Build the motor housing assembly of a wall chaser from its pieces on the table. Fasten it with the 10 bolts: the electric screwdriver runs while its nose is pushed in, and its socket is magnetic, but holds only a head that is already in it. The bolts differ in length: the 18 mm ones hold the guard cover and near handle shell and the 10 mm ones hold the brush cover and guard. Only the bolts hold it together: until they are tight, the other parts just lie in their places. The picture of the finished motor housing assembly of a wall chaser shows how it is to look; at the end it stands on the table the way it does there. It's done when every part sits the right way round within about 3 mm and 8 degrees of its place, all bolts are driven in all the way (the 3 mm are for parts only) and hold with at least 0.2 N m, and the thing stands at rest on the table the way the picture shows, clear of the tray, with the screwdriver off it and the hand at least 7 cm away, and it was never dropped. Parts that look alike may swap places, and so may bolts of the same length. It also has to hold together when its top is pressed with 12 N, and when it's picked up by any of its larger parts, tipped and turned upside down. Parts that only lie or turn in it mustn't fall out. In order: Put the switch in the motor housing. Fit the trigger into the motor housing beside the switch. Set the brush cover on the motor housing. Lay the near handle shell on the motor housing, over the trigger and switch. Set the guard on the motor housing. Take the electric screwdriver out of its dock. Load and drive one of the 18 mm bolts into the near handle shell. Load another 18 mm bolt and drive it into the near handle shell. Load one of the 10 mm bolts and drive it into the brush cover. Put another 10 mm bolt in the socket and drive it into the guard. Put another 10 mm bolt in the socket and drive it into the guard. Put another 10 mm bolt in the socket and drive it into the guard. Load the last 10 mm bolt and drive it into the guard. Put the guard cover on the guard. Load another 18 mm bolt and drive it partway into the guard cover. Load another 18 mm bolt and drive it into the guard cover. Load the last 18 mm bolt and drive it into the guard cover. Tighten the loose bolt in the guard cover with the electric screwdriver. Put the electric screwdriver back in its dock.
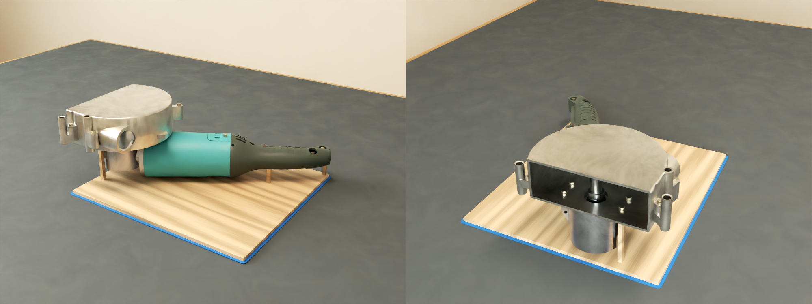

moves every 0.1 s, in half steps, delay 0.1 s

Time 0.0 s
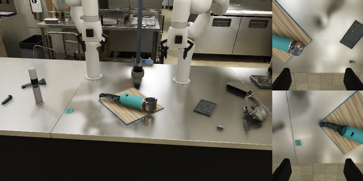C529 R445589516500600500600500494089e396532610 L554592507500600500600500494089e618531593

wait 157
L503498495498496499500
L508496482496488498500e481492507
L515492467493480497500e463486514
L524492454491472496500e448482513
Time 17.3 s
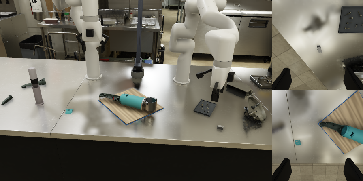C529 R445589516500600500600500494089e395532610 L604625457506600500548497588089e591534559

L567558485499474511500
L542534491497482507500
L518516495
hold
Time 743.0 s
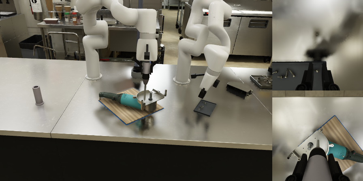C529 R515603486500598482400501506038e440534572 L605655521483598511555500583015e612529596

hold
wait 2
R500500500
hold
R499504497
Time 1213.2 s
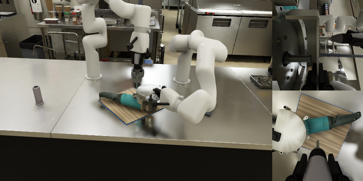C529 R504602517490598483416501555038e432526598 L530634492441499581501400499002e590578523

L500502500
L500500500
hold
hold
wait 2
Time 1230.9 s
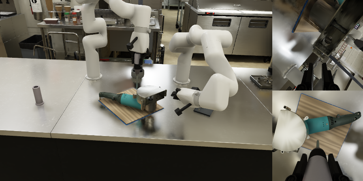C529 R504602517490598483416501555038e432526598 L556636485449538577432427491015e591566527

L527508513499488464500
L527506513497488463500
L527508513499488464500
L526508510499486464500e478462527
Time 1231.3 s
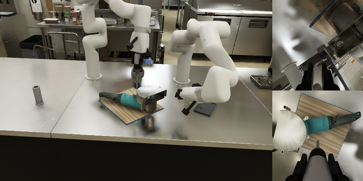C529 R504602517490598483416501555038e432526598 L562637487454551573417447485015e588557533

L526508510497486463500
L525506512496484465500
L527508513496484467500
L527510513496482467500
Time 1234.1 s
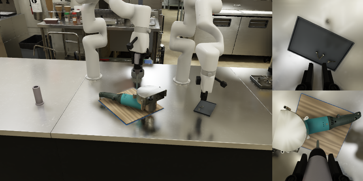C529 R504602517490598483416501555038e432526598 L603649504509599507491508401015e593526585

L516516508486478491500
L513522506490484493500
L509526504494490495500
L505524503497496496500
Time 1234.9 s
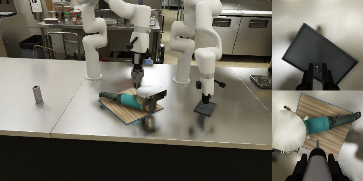C529 R504602517490598483416501555038e432526598 L606656505514599500504500400015e592527583

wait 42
L500502500500500500503
L500504500500500500503
L502508501500500500503
L502510501500500500496
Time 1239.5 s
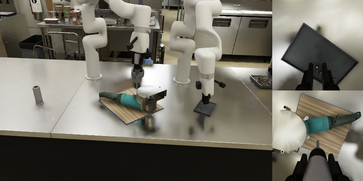C529 R504602517490598483416501555038e432526598 L606656505514599500504500400019e592527582

L502512501500498500500
L500510500
L500510500
L500510500
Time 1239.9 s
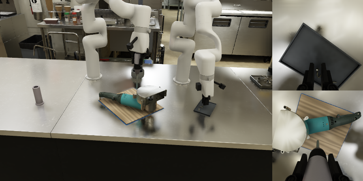C529 R504602517490598483416501555038e432526598 L606658505514599500505500400013e591527580

L500512500
L502510501500498500500
L502508501
L502508501
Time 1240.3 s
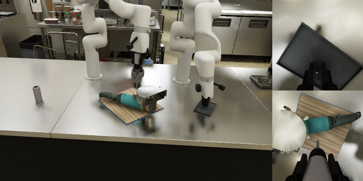C529 R504602517490598483416501555038e432526598 L606661505514599501506500400013e590528577

L500508500
L500506500
L500504500
L500504500
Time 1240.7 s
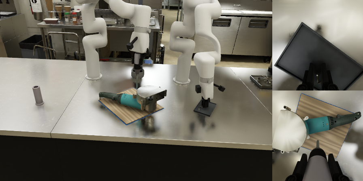C529 R504602517490598483416501555038e432526598 L606662505514599501506500400013e589528576

L500506500
hold
L500500500
hold
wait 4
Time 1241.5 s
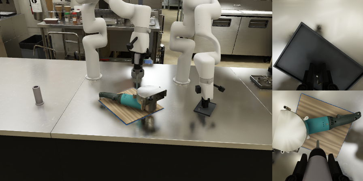C529 R504602517490598483416501555038e432526598 L606663505514599501506500400013e589528576

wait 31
L500500500500500500494
L500500500500500500494
L500500500500500500494
L500500500500500500493
hold
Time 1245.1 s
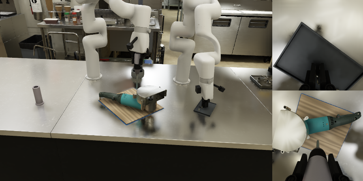C529 R504602517490598483416501555038e432526598 L606663505514599501506500400007e589528576

hold
hold
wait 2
L500498500
L500494500
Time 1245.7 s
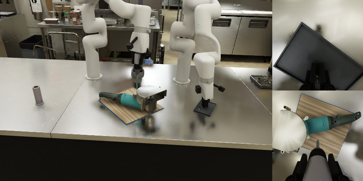C529 R504602517490598483416501555038e432526598 L606662505514599501506500400006e589528576

L501490498500504500500
L503488499500508500500
L504486497500514500500
L505490498500520500500
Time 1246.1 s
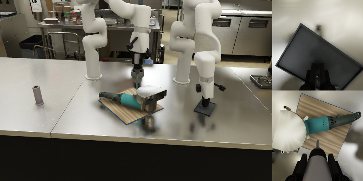C529 R504602517490598483416501555038e432526598 L607660505514599500500500400006e590527578

L505494498500528500500
L507498499500534500500
L508498497500536500500
L508500497500536500500
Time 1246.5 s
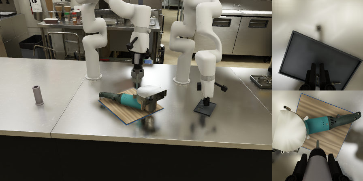C529 R504602517490598483416501555038e432526598 L608659505514599497477500403006e591527579

L506500496500536500500
L507502499500536500500
L508500497500536500500
L508500497500534500500
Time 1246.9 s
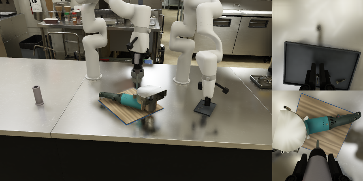C529 R504602517490598483416501555038e432526598 L610659504512599494452500412006e592527580

L506502496500532500500
L505506498500528500500
L504506500500520500500
L503506499498514499500
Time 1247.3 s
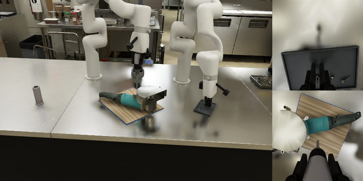C529 R504602517490598483416501555038e432526598 L611660503511599491436500423006e591527579

L501506498
L500506500500502500500
hold
hold
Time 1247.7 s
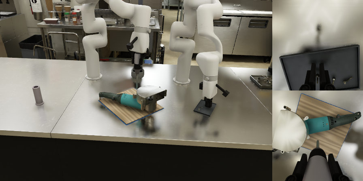C529 R504602517490598483416501555038e432526598 L611661503511599491433500425006e591527578

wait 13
L500502500
L500504500
L500504500
L500504500
L500504500
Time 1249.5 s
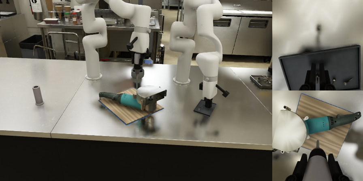C529 R504602517490598483416501555038e432526598 L611662503511599491433500425006e591528577

L500506500
hold
L500504500
L500500500
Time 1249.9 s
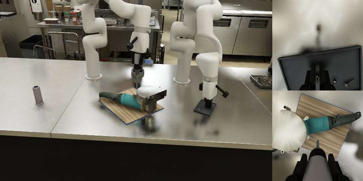C529 R504602517490598483416501555038e432526598 L611663503510599491433500425006e591528576

hold
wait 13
L500500500500500500514
L500500500500500500507
hold
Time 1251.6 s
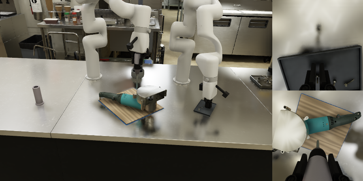C529 R504602517490598483416501555038e432526598 L611663503511599491433500425009e591528576

hold
hold
L500496500
L499490502
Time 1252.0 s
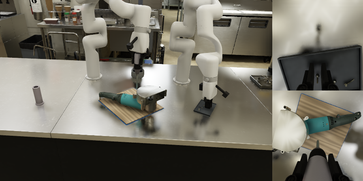C529 R504602517490598483416501555038e432526598 L611663503511599491433500425013e591528576

L496486503501500503500
L493484506503500504500
L489482510506500505500
L484484515509500509505
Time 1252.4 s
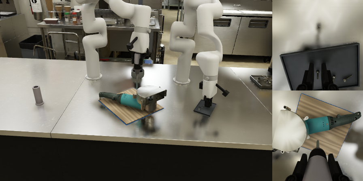C529 R504602517490598483416501555038e432526598 L610659504509599492434500425013e592527581

L481490518510500511500
L482494516508500511500
L483496512507500508497
L490498507506500507500
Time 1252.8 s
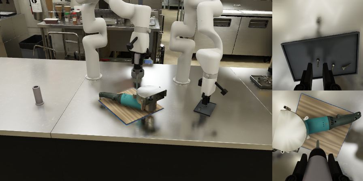C529 R504602517490598483416501555038e432526598 L606658508502600498434500425018e593526584

L496500503503500504500
L501500503502500501507
hold
L500500500
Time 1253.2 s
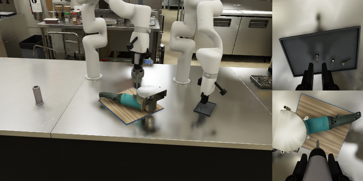C529 R504602517490598483416501555038e432526598 L605657508500600500433500425015e593526584

hold
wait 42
L500502500
L500502500500500500496
L500504500
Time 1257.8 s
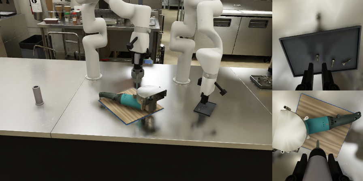C529 R504602517490598483416501555038e432526598 L605658508500600500433500425015e593527583

L501506498
L501510498
L501508498
L500510500
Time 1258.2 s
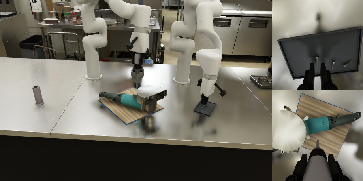C529 R504602517490598483416501555038e432526598 L606659508500600500433500425011e592527581

L500510500
L499510502
L500508500
L500510500
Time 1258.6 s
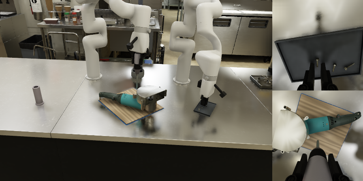C529 R504602517490598483416501555038e432526598 L606661508500600500433500425011e591527579

L500508500
L500506500
hold
L500504500
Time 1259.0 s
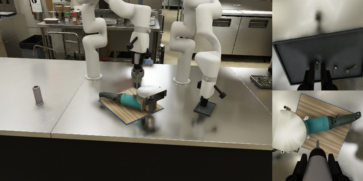C529 R504602517490598483416501555038e432526598 L606663508500600500433500425011e591528578

L500504500
L500506500
L500500500
hold
hold
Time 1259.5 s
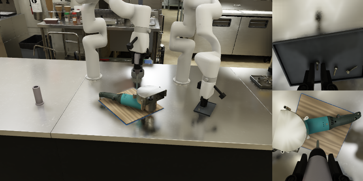C529 R504602517490598483416501555038e432526598 L606663508500600500433500425011e590528577

L500500500
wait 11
L500502500
L500502500500500500494
L500502500500500500494
L500502500500500500494
L500502500500500500495
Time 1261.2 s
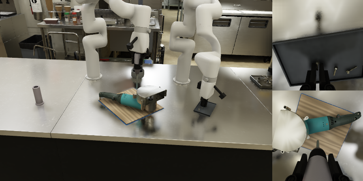C529 R504602517490598483416501555038e432526598 L606663508500600500433500425003e590528577

hold
hold
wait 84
R504498502 L499500502
R514496502500496500500 L499494502
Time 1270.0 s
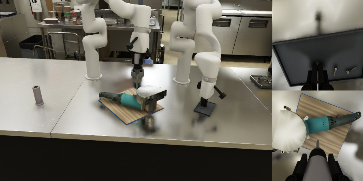C529 R504602517490598483416501555038e432526598 L606663508500600500433500425002e590528577

R529496505500490500500 L499486502500502500500
R547494509500484500500 L500478500499504502500
R563494512500480500500 L497474501502508505500
R580492513500476500500 L494474504502514510500
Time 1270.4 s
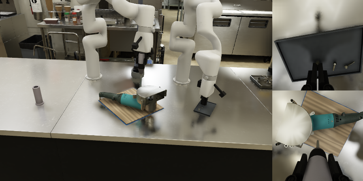C529 R513602518492598483411501546038e435527595 L605660509498600500431499427002e592527582

R592492516501472498500 L490474502503522512500
R595492518503470499500 L489482506504526515500
R596490516500468500500 L485488504505530518500
R595490518500470500500 L486492507504532520500
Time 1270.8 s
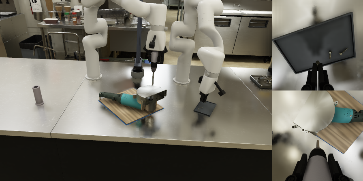C529 R533600521495598482403500526038e444530587 L603655510488599504420493441002e593526585

R599490520498470499500 L486494507501532521500
R595488518498470499500 L486496507501530521500
R589492517498472499500 L486494507501530521500
R577494514498476499500 L487494509500530520500
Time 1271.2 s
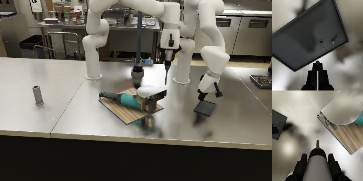C529 R552599525499598481400500505038e455536580 L600654511475597509410481460002e593527583

R565492513499480497500 L488494507497530521500
R543494507499486497500 L488496507496528522500
R528496502500490500500 L488496507496528522500
L488496507496528522500
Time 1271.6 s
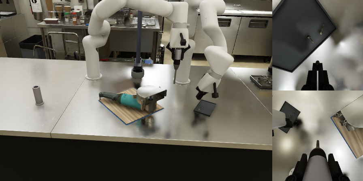C529 R563598527502598481400500493038e462541578 L597653513463592513408466480002e593527580

L484496506495530524500
R500496500 L486496507493528523500
L487496509492528523500
L488496507492526523500
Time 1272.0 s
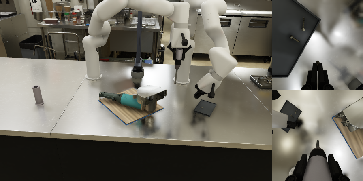C529 R563598527502598481400500493038e463542577 L594652514452586518413451502002e592528576

L488496507491526524500
L488496507491526524500
L486496507489524524500
L486496507488524525500
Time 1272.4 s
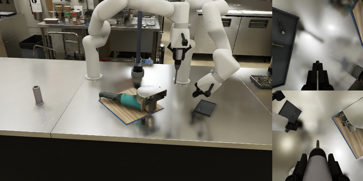C529 R563598527502598481400500493038e463542578 L591651516441578522425438521002e592529571

L488496507488524525500
L489496506487522527500
L486496507486522526500
L488496507486520526500
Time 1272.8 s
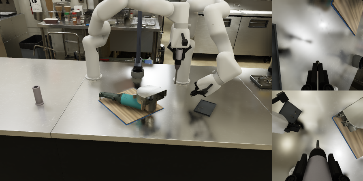C529 R563598527502598481400500493038e463542578 L589651517432568525443428539002e592532565

L486494507486520526500
L488496507486520526500
L486496507483518527500
L489496506483516527500
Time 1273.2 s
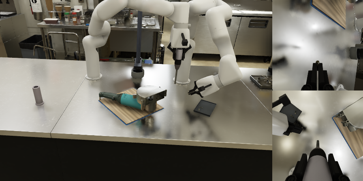C529 R563598527502598481400500493038e463542578 L586650519424558529464425555002e594534560

L488496507483516527500
L488496507481516526500
L486496507480516528500
L486498507480514528500
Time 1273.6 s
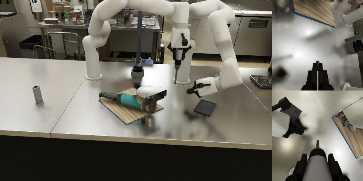C529 R563598527502598481400500493038e463542578 L583649520417546531486428568002e596537555

L488498507481512526500e505520469
L488498507480512528500
L488496507480512528500
L488498507480510528500
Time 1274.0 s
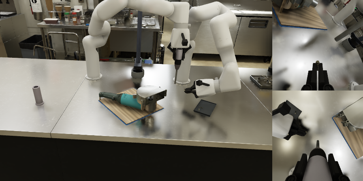C529 R563598527502598481400500493038e463542578 L580648522412533533506438578002e597541549

L488498507480508528500
L488498507479508530500
L489496506478506527500
L483498508479506526500
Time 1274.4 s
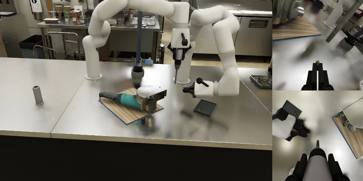C529 R563598527502598481400500493038e463542578 L578648523408520534522454586002e601546544

L478498510484504521500
L469500514488504516500
L464500516493502510500
L461500517497500505500
